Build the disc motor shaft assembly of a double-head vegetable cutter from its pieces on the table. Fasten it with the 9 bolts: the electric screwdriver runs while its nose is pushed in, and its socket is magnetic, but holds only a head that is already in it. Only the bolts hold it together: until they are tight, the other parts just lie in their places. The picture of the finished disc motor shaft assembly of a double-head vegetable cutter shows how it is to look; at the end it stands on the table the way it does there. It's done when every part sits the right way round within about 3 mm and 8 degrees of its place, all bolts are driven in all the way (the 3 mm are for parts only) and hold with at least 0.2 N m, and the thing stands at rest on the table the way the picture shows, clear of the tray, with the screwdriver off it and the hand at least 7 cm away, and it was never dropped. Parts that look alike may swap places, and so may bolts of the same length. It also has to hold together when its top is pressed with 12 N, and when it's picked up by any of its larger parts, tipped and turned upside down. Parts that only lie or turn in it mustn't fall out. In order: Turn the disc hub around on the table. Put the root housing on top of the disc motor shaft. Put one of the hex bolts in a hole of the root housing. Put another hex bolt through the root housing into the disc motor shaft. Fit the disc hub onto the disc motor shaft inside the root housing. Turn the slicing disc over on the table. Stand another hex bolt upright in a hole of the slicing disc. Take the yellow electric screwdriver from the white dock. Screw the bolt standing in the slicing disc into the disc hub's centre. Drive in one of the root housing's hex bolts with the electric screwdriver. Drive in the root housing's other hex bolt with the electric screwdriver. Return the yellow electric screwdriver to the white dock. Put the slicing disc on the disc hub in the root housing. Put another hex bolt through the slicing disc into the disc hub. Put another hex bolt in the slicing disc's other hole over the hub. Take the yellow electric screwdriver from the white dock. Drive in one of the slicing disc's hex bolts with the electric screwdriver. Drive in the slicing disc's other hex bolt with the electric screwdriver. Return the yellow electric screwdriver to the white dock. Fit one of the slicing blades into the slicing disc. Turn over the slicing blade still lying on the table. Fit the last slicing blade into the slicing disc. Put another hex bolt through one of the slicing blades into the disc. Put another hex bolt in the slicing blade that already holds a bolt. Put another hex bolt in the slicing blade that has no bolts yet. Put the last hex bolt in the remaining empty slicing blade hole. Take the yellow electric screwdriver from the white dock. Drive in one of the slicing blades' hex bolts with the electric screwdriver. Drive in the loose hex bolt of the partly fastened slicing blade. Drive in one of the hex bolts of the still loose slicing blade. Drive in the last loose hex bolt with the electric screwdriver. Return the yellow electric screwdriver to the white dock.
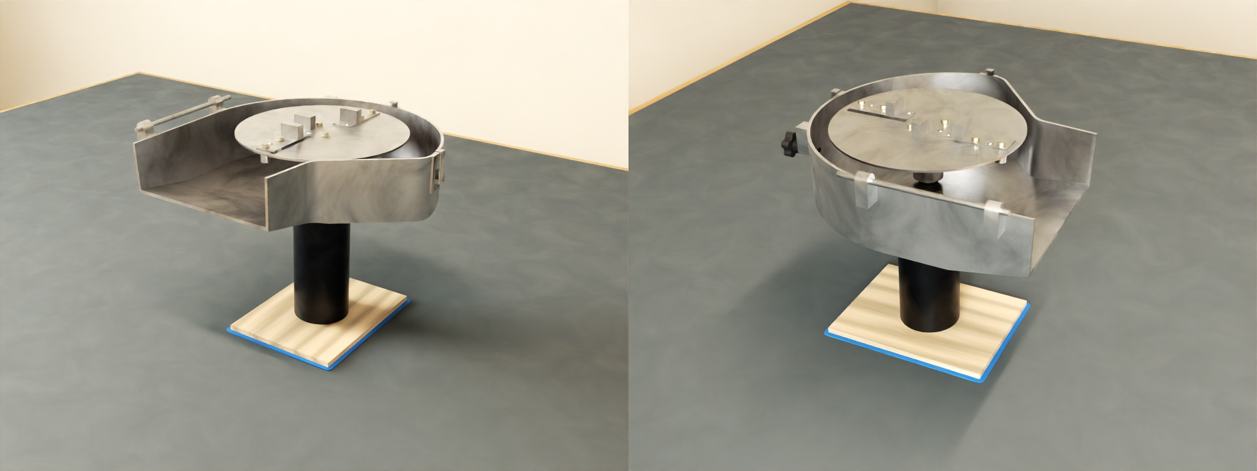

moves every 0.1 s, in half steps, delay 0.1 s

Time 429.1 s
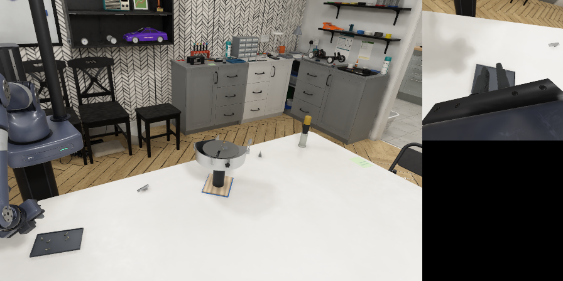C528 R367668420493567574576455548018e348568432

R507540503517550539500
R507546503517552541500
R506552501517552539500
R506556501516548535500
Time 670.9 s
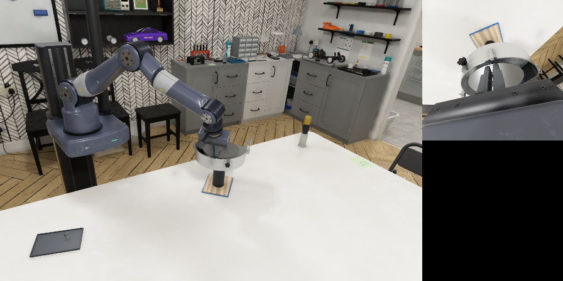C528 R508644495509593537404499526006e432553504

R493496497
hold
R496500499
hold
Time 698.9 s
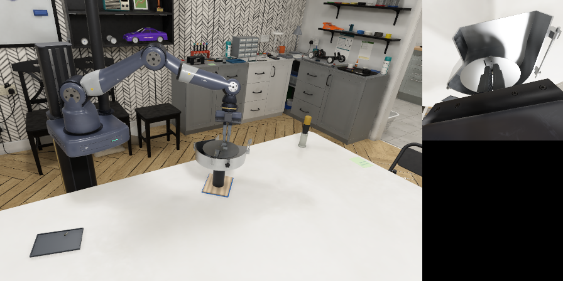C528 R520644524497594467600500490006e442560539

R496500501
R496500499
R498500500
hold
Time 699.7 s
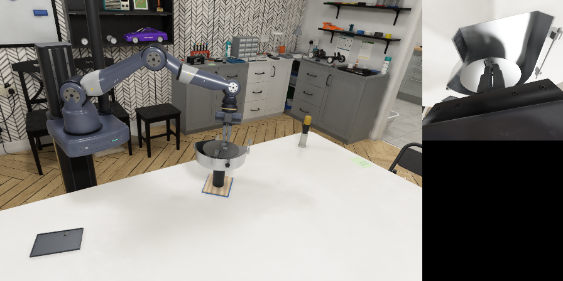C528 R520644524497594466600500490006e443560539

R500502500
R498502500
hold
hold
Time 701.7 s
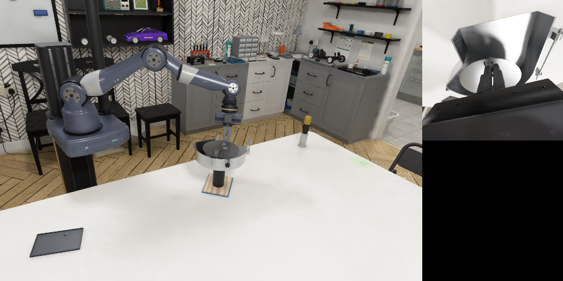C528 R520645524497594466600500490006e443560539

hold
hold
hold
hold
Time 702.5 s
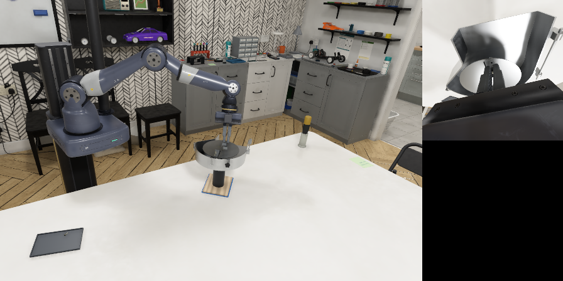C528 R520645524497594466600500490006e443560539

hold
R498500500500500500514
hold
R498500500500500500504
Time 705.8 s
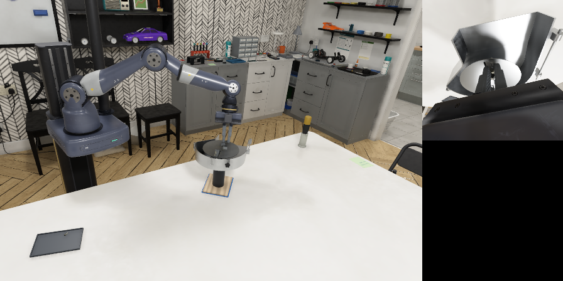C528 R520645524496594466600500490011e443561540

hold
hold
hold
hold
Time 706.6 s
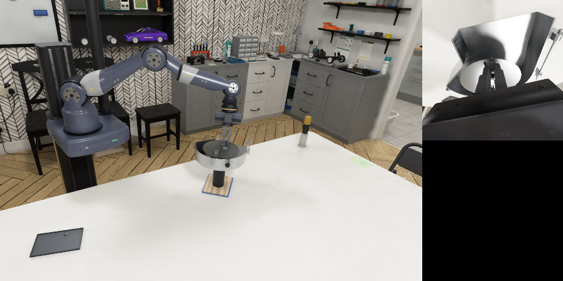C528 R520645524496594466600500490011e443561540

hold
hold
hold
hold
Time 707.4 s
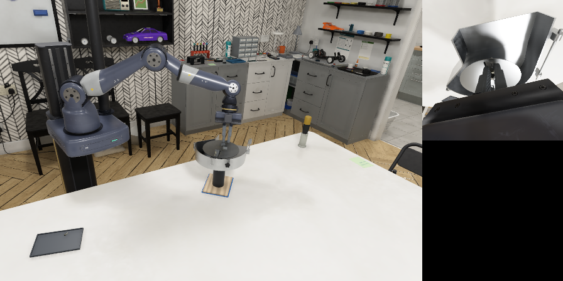C528 R520645524496594466600500490011e443561540

hold
hold
hold
hold
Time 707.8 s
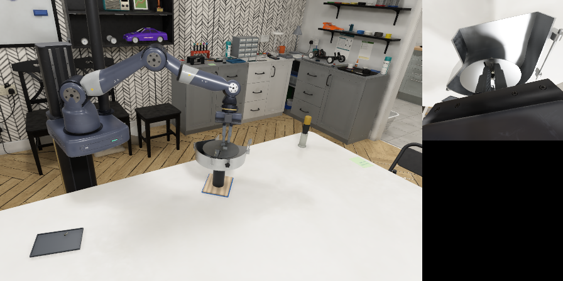C528 R520645524496594466600500490011e443561540

hold
hold
hold
hold
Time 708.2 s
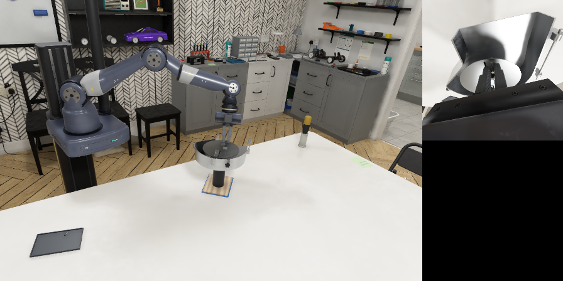C528 R520645524496594466600500490011e443561540

hold
hold
hold
hold
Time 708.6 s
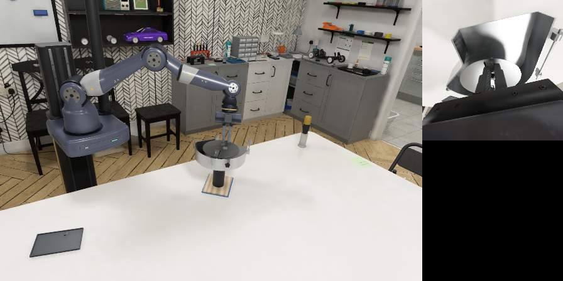C528 R520645524496594466600500490011e443561540

hold
hold
hold
R498498498500500500511
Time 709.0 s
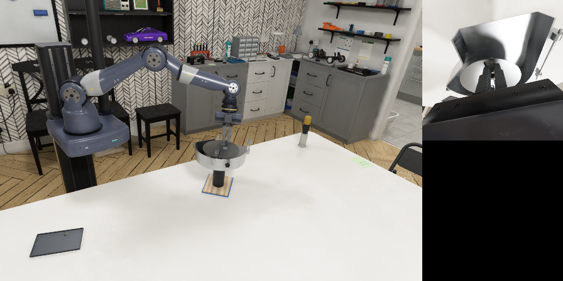C528 R520645524496594466600500490011e443561540

R498496498
R498494498
R498490498
R498490498
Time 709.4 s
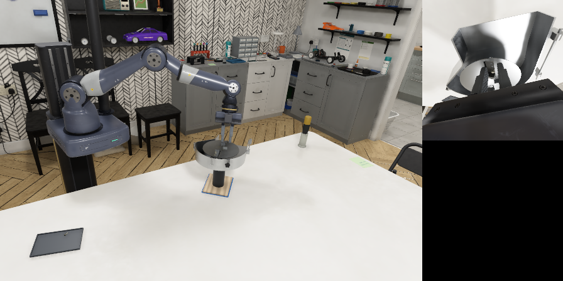C528 R520645524496594466600500490022e443560539

R498492498
R498492500
hold
hold
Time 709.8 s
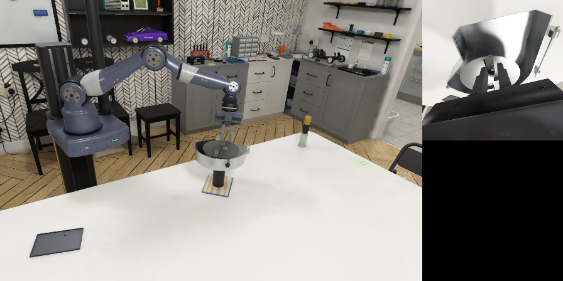C528 R520643524496594466600500490022e442560539

hold
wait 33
R496498501
R493498506
R490498508
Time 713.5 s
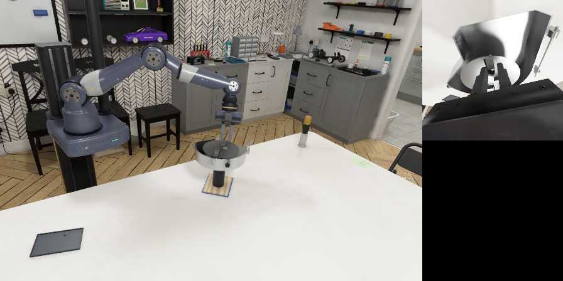C528 R520643524496594466600500490022e442560539

R490498510
R492498508
hold
hold
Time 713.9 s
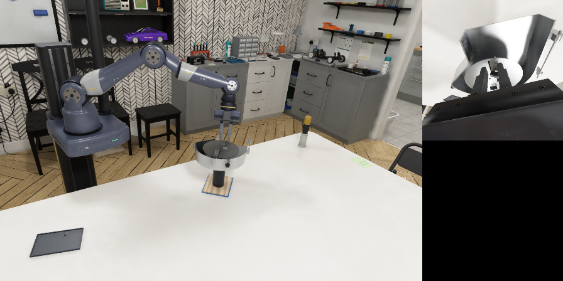C528 R518643526496594466600500490022e442558541

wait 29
R496500501
R496502501
R498502500
R498502500
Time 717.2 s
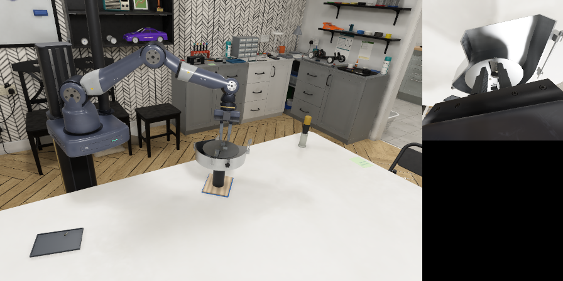C528 R518643527496594466600500490022e442558541

R498502500
R496502501
hold
R496500499
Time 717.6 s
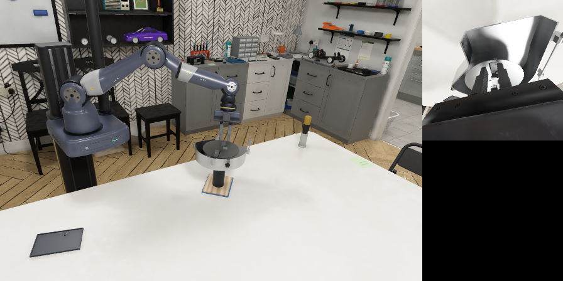C528 R518644527496594466600500490022e442558541

R498502498
R498502498
R498502500
R498502500
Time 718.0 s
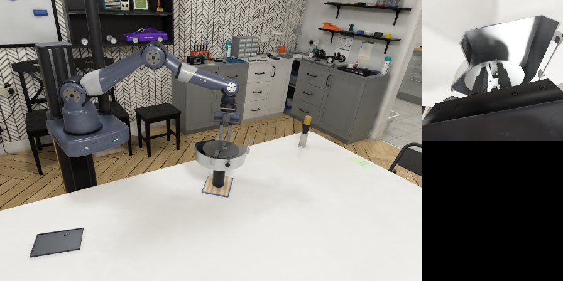C528 R518645527496594466600500490022e442559541

hold
R498498500
hold
hold
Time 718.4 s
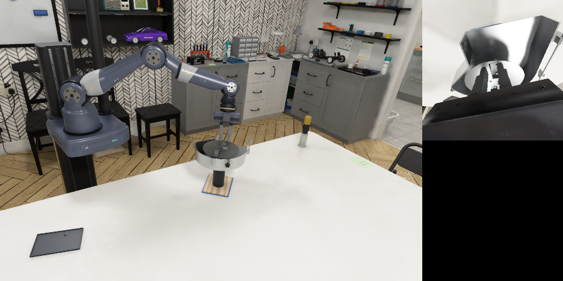C528 R518645527496594466600500490022e442559541

hold
hold
hold
hold
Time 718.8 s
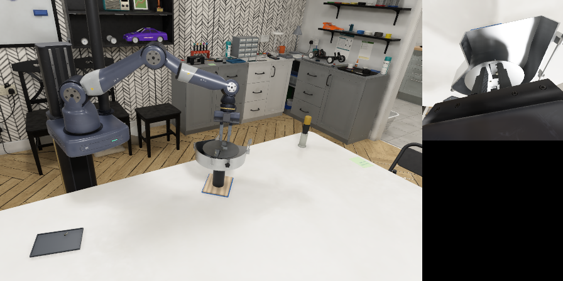C528 R518645527496594466600500490022e442559541

hold
hold
hold
hold
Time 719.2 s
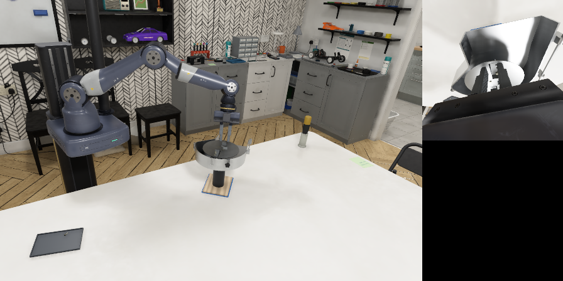C528 R518645527496594466600500490022e442559541

hold
hold
hold
hold
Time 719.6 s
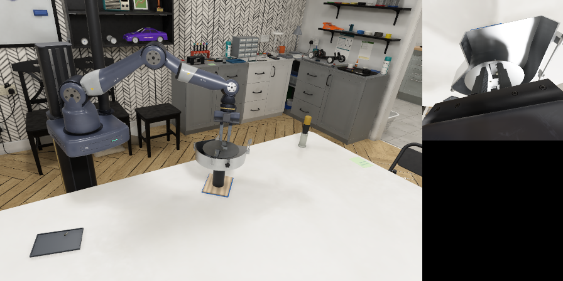C528 R518645527496594466600500490022e442559541

hold
hold
hold
hold
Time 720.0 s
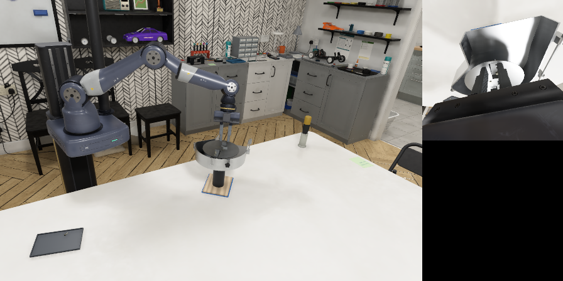C528 R518645527496594466600500490022e442559541

hold
hold
hold
hold
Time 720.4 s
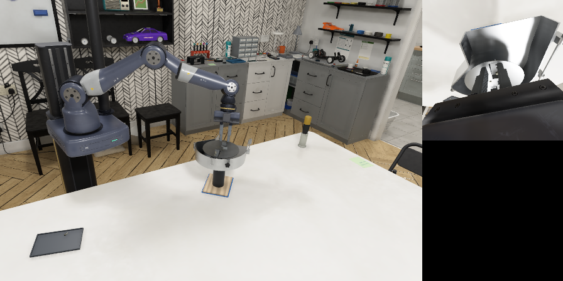C528 R518645527496594466600500490022e442559541

hold
hold
hold
hold
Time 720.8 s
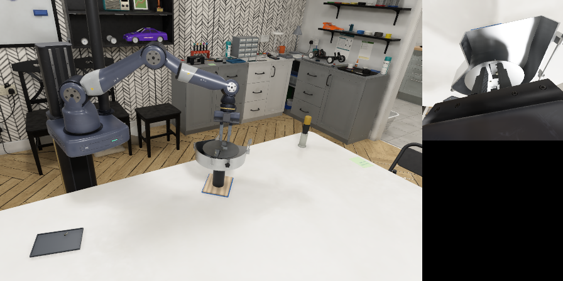C528 R518645527496594466600500490022e442559541

hold
hold
hold
hold
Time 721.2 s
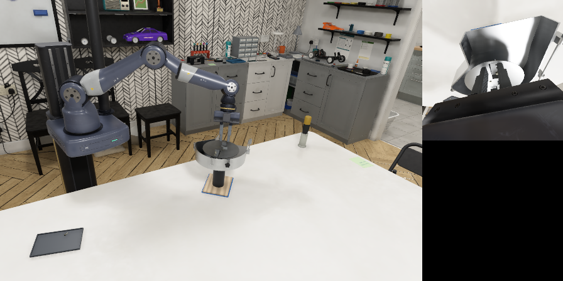C528 R518645527496594466600500490022e442559541

hold
hold
hold
R498496500
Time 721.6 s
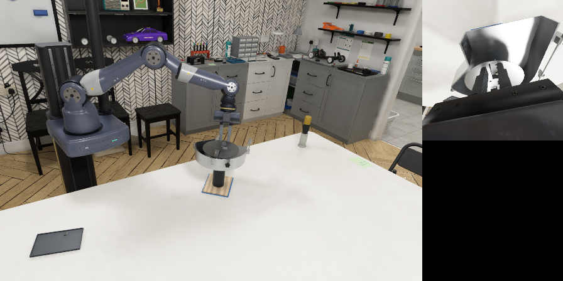C528 R518645527496594466600500490022e442559541

R498494500500502498508
R500492500500504498500
R502492500500506500500
R503492497500510500500
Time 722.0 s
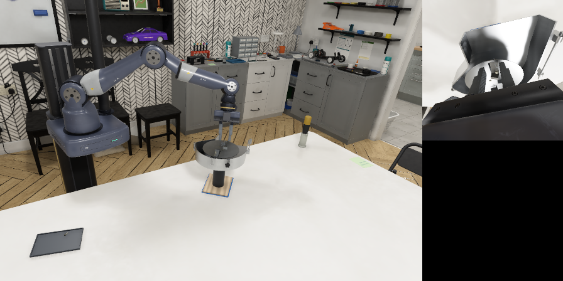C528 R519644527496594466599500488030e442559541

R503494495500510500500
R500498492500510500500
R497500488500508500500
R496498484
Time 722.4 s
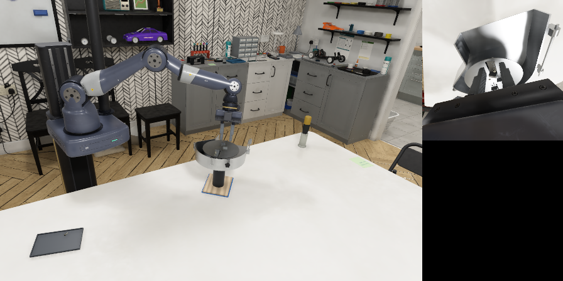C528 R520643525494594467598500481030e443561540

R494500481
R493502479
R493500479
R496500482
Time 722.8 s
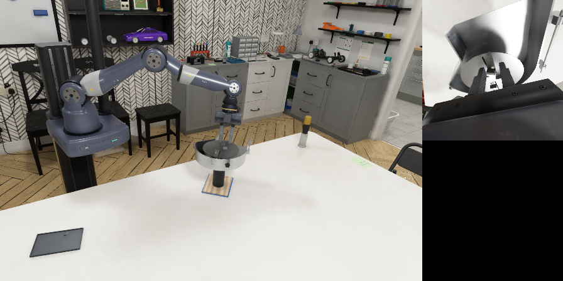C528 R519644521493594467598500480030e443561538

R496500484
R495502489
hold
R499502494
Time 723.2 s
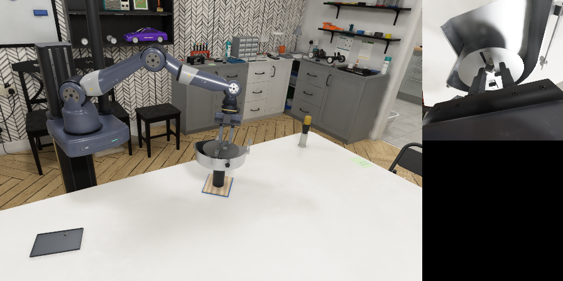C528 R518644519493594467598500480030e443560537

hold
hold
hold
hold
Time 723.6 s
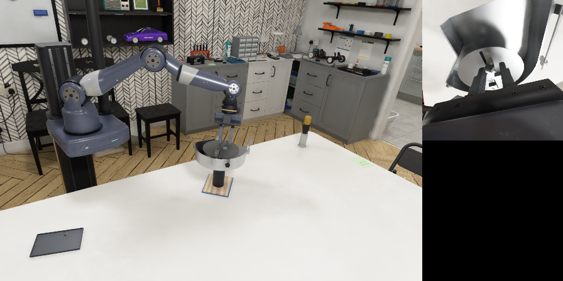C528 R518644519493594467598500480031e443560536

hold
hold
hold
hold
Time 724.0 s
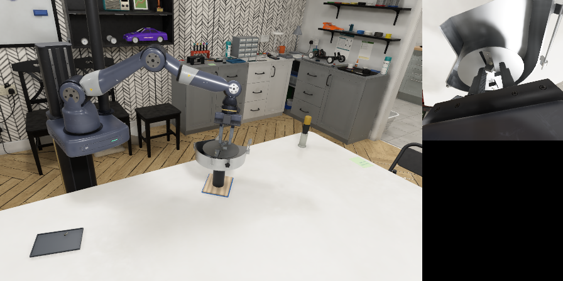C528 R518644519493594467598500480031e443560536

hold
hold
hold
hold
hold
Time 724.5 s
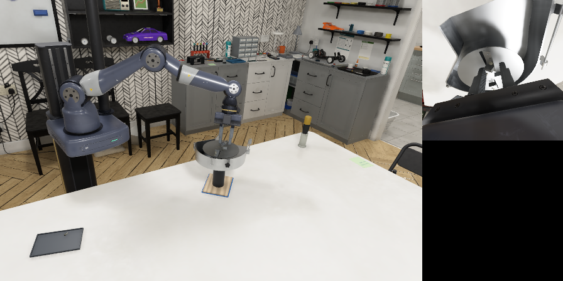C528 R518644519493594467598500480031e443560536

hold
hold
hold
hold
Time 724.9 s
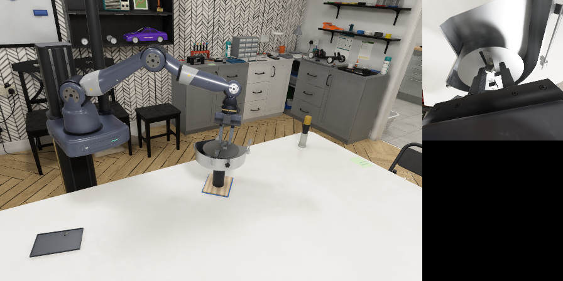C528 R518644519493594467598500480031e443560536

hold
hold
hold
hold
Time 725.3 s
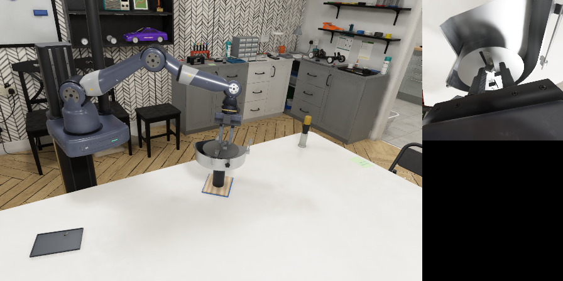C528 R518644519493594467598500480031e443560536

hold
hold
hold
hold
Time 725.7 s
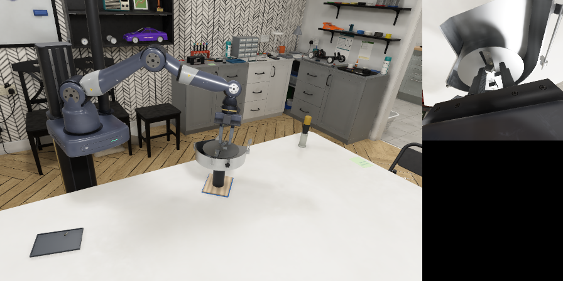C528 R518644519493594467598500480031e443560536

hold
hold
hold
hold
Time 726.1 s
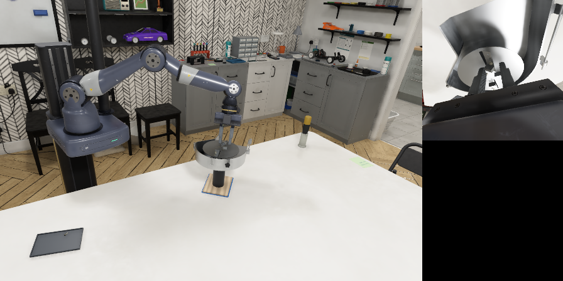C528 R518644519493594467598500480031e443560536

hold
hold
hold
R500498500
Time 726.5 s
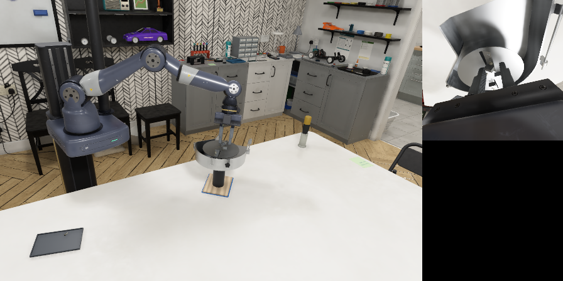C528 R518644519493594467598500480031e443560536

R498496502
R499494506
R500492510
R500492516
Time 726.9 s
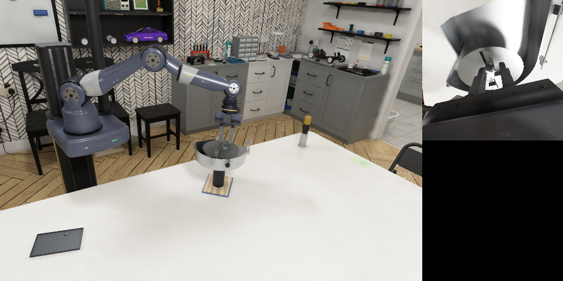C528 R518643519493594467598500480030e443560537

R499494521
R499496523
R497498523
R492498520
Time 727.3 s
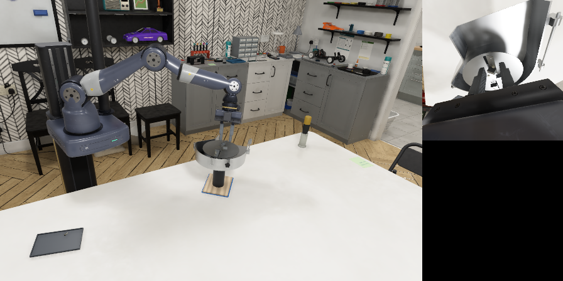C528 R519642524493594467598500480030e443560539

R489498513
R489500507
R491502504
hold
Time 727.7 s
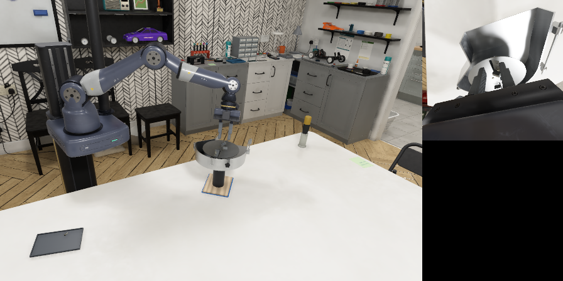C528 R517643527493594467598500480030e442559541

hold
R498498498
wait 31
R496500501
hold
R498500500
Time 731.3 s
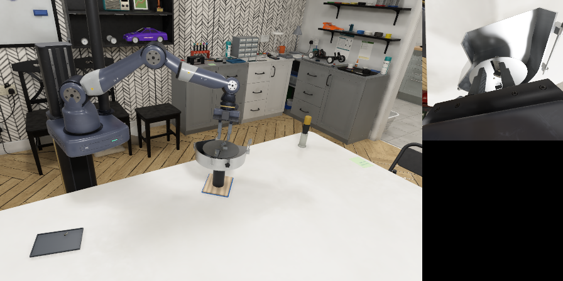C528 R517643527493594467598500480030e442559541

hold
R498500500
R498502500
hold
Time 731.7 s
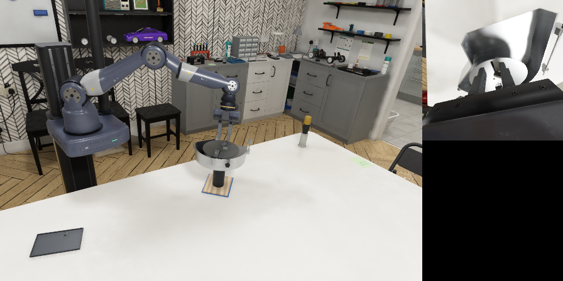C528 R517643527493594467598500480030e442559541

hold
hold
hold
hold
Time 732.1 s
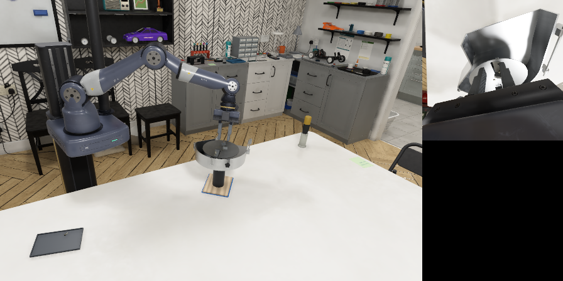C528 R517644527493594467598500480030e442559541

hold
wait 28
R498500498
R498502498
R498502498
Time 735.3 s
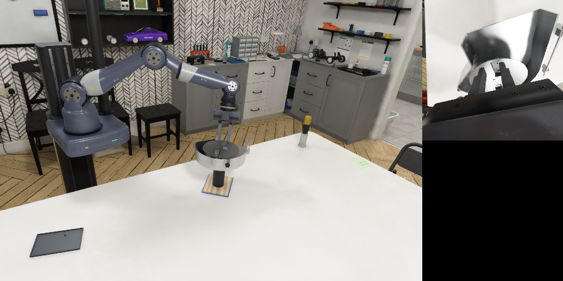C528 R517644527493594467598500480030e442559541

R498502498
R498502498
hold
R498500500
